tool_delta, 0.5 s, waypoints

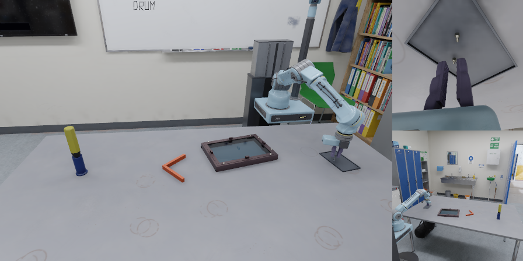R 655 621 907, 0 100 0, 96 0 -27, 14. Base. Camera 1414, 0 48 88, 100 0 0

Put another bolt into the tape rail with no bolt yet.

R500500490500500500500 B500500500
